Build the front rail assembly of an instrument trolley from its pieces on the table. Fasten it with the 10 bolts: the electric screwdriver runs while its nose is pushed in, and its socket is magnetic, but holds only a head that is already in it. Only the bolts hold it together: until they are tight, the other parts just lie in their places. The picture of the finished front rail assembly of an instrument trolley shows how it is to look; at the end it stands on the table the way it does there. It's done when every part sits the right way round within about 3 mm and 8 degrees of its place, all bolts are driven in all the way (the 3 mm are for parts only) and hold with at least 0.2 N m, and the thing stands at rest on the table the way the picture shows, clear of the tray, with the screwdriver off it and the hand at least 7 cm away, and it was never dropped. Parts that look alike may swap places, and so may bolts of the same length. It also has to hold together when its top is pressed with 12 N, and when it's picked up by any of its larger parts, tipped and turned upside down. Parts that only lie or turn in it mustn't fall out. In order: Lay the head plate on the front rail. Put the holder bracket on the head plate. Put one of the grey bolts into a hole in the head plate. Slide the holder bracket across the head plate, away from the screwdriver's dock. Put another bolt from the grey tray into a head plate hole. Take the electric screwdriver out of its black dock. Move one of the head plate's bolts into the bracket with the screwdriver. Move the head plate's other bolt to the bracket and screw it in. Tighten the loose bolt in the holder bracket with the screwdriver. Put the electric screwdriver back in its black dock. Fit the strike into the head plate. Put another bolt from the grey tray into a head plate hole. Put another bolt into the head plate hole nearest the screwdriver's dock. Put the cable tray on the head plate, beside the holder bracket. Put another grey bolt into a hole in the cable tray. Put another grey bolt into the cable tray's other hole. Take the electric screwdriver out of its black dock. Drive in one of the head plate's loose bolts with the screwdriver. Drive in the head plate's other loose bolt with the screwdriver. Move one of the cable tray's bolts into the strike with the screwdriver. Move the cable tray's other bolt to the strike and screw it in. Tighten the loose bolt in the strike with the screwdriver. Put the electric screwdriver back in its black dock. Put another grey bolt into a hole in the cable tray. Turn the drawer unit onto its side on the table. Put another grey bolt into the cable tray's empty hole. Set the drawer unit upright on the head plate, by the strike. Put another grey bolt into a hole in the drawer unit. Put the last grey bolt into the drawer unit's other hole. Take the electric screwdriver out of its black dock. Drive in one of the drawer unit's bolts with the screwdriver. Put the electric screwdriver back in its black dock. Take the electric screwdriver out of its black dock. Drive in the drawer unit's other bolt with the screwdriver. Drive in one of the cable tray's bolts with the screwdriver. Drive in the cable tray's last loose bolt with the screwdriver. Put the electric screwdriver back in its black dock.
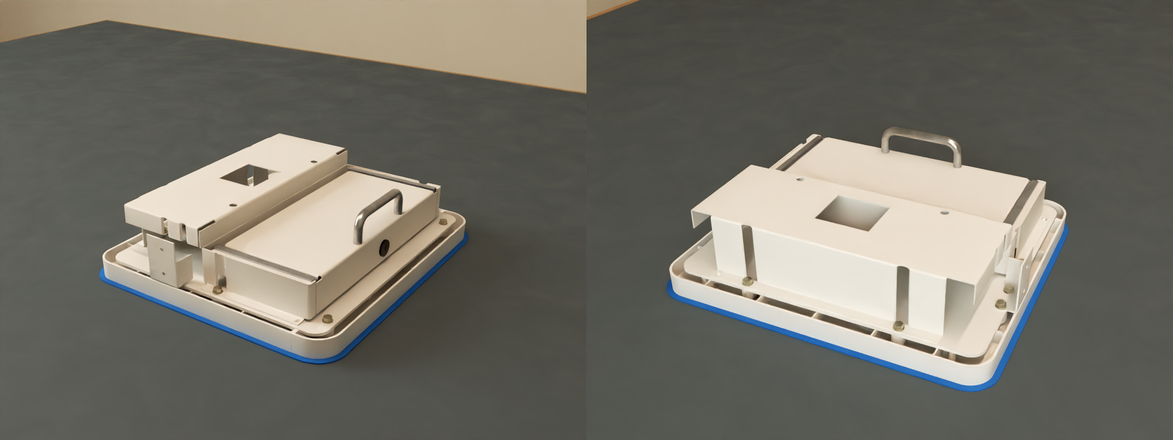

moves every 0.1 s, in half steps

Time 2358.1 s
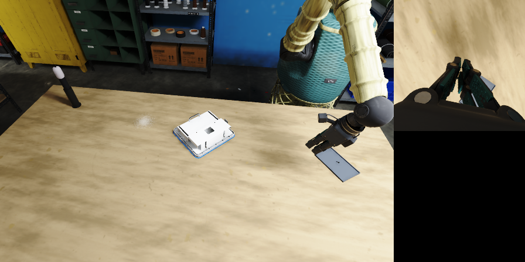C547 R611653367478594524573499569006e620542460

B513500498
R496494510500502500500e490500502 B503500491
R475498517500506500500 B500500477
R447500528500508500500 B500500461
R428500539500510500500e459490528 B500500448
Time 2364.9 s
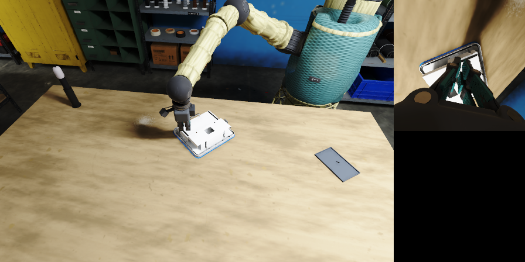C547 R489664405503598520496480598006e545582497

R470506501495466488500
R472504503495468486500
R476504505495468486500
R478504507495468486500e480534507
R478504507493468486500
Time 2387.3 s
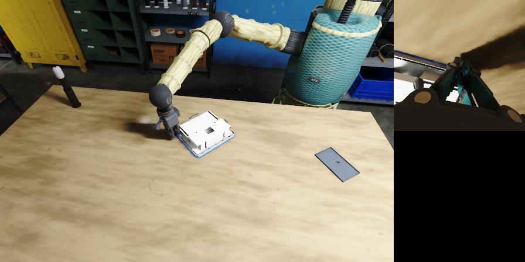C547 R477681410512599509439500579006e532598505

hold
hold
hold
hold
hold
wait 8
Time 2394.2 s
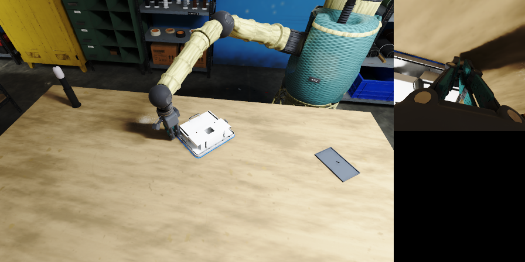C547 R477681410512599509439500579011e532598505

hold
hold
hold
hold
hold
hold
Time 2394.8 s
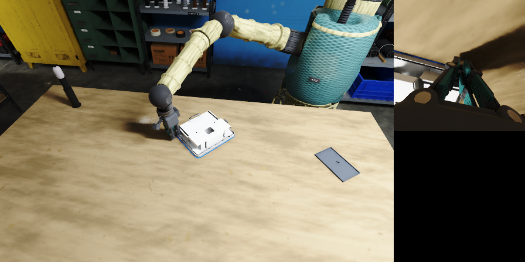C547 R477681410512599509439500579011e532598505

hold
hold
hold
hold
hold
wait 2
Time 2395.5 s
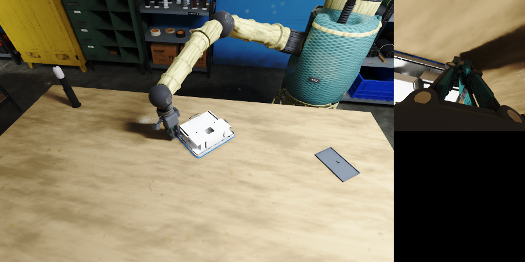C547 R477681410512599509439500579011e532598505

hold
hold
hold
hold
hold
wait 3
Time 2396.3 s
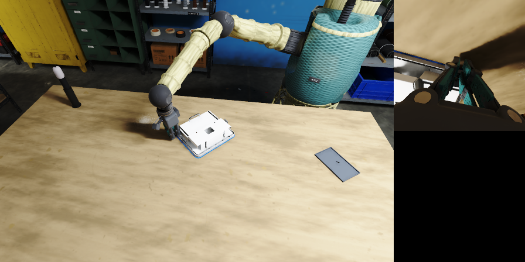C547 R477681410512599509439500579011e532598505

hold
hold
hold
hold
hold
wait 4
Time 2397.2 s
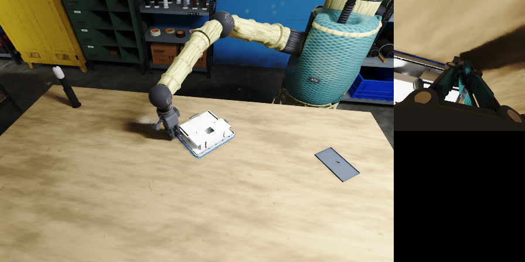C547 R477681410512599509439500579011e532598505

hold
hold
hold
hold
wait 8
R502500500
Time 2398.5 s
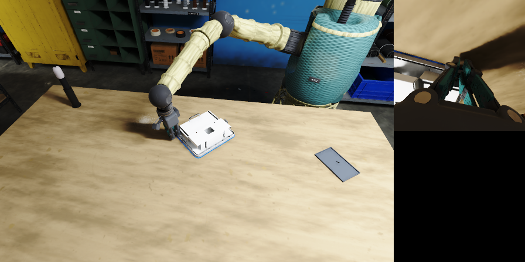C547 R477681410512599509439500579011e532598505

R502494500
R500484502
R498466500
R498450498
R500434498e506482502
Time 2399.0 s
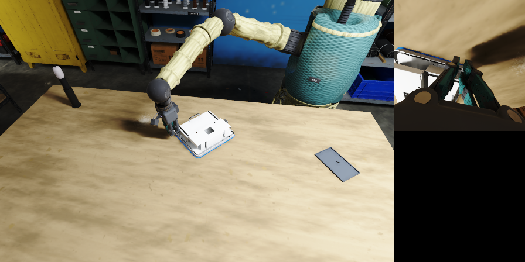C547 R477673410512599509439500579011e533595505

R500424500
R500424498
R502434494
R502452494
R500474498
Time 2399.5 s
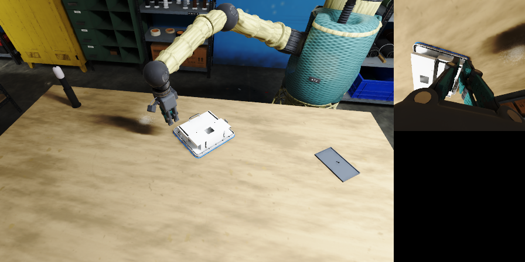C547 R477656409512599509439500579011e536590504

R498490500
hold
hold
hold
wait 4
R504498494 B500500505
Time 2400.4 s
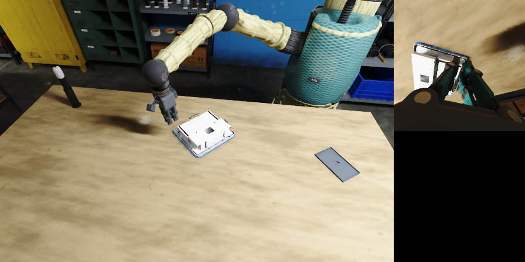C547 R476655409512599509439500579011e537590504

R517498477500498500500 B500500518
R539500444500494500500 B500500534
R560500415502488502500 B500500547
R570498411502488502500e541522428 B500500558
R567498427500490500500 B500500565
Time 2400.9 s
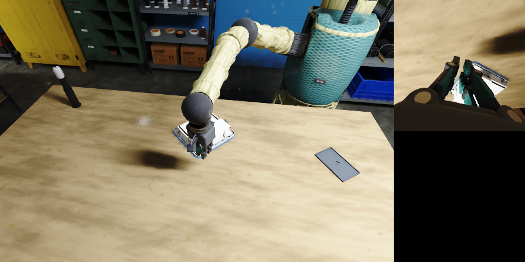C547 R517655359510599512422500563011e552593470

R555498446500492500500 B500500569
R540500466500494500500 B500500569
R521498485 B500500565
R492498508 B500500557
R461498526498504500500 B500500545
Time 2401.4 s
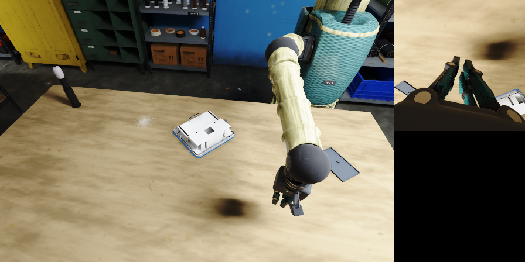C547 R572655319506599515408500540011e582596432

R434500541498510500500 B500500529
R407498554498512500500 B499500513
R399496559500512500500e423480556 B492500503
R415498552500512498500 B478500500
R448494538 B463500499
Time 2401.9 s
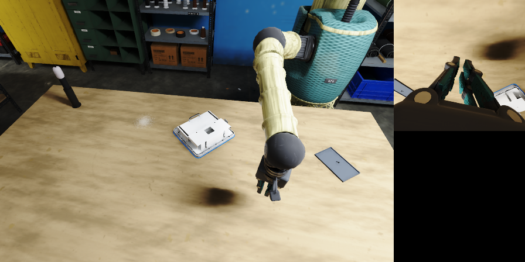C547 R558657333508599514411500546011e572591442

R479490523498504500500 B454500499
R494492510500502502500 B453500500
B459500500
B473500500
B488500501
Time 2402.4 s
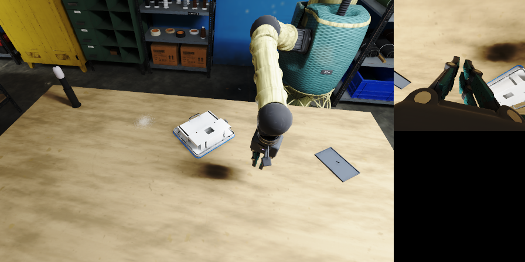C547 R559655355507599514411500546011e573590465

R513504489500498500500 B497500510
R539504474500494500500 B500500525
R576498456500490500500 B500500541
R601496447500488502500 B500500553
R604498453502488502500 B501500563
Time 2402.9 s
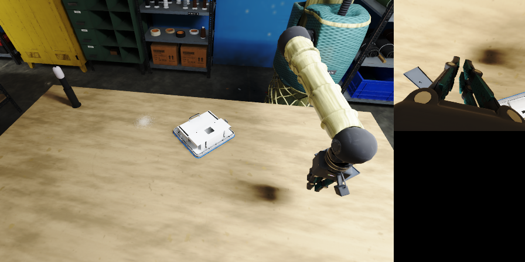C547 R608655330504599515404500527011e596592446

R586498468500490502500e564524465 B501500568
R563502481500492500500 B500500570
R532498494 B500500567
R504496500498500500500 B500500561
R472500505498504500500 B500500550
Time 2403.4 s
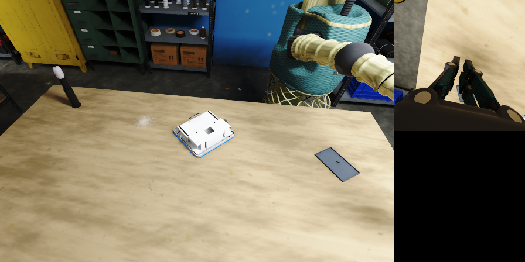C547 R680656314499599516400499498011e642596422

R436498509498508500500 B501500536
R403498509500510500500 B501500519
R383498511500512498500
R391500513500512498500e411482518
R423496510500510498500
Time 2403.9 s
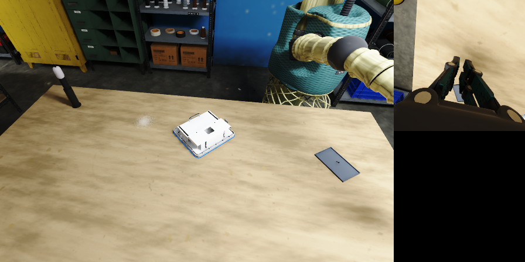C547 R668656315501599516400500503011e634591421

R462498506
R482498503
hold
R496500502
R502500502
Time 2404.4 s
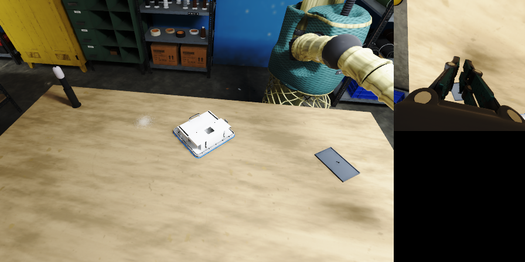C547 R663656315501599516400500505011e629590423

hold
hold
hold
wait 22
R500500502500504504500
R498502502500510510500
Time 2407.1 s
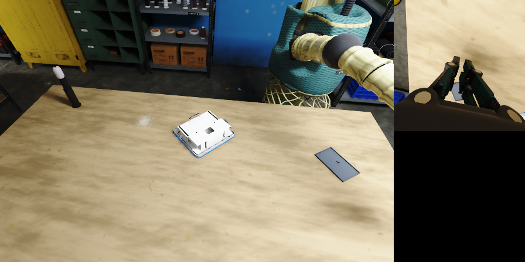C547 R663656316499599516400498507011e629589423

R496504500499516518500
R496506500499522524500
R498506502499524526500
R496504502497524528500
R494502502495526530500
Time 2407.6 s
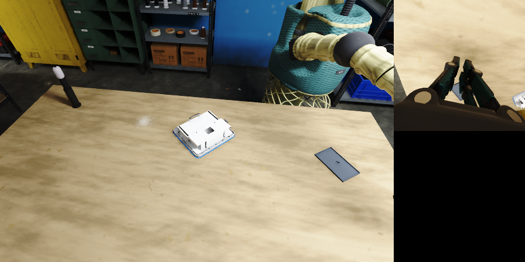C547 R661657316480597516407476528011e638588422

R496500502495526528500
R496498504493524528500
R496496506493524528500
R498496508493526526500
R500496508491526526500e530498499
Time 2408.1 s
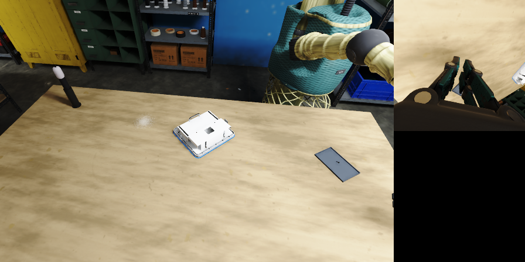C547 R660657317461590517425458551011e649586422

R500498510489526526500
R499498512489526526500
R501498516489526526500
R503500518489526526500
R501502520489526524500
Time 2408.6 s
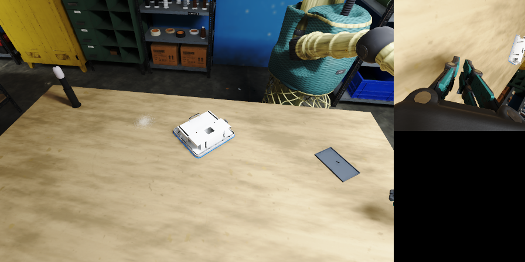C547 R660657321444581519452450572011e657584423

R503504522489526524500
R503506526489528524500
R501508530489528522500
R499510532487528521500
R498512536487528521500e516496505
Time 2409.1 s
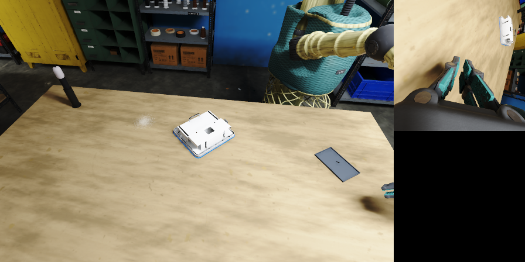C547 R660659329434571526483452586011e665583424

R500514540489530522500
R498516544489530520500
R496516546489530520500
R496512550489530520500
R494514550489530520500
